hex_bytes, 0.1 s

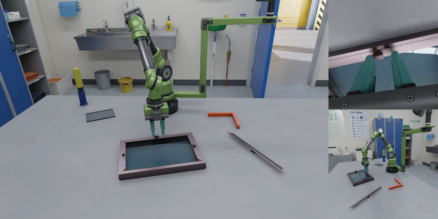R -48 519 826, 3 100 -1, 99 -3 11, 30. Camera 581, -2 45 89, 100 4 0

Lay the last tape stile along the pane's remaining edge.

7C38E47D08107FB8B5941
